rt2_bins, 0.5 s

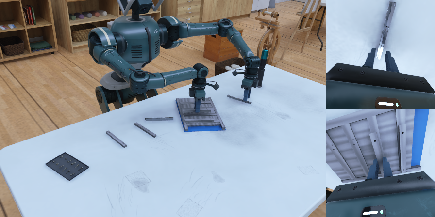R 434 93 806, 1 0 -100, 85 -53 0, 14. L 483 430 790, 0 1 -100, -30 95 1, 29. Base. Camera 1356 -873 1575, -67 54 -50, 62 79 3

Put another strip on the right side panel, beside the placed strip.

0 128 128 122 128 129 128 255 128 128 128 128 128 128 189 128 128 128
